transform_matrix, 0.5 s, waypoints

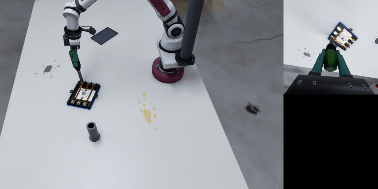R 459 23 924, 17 5 -98, -17 99 2, 34. Camera 275 837 1661, -10 -61 -78, -99 15 1
matrix: -0.971 -0.169 0.168 0.459 -0.162 0.985 0.052 0.023 -0.175 0.023 -0.984 0.924; gripper: 0.034

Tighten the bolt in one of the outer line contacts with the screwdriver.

matrix: -0.971 -0.169 0.170 0.459 -0.161 0.985 0.060 0.024 -0.178 0.031 -0.984 0.921; gripper: 0.000
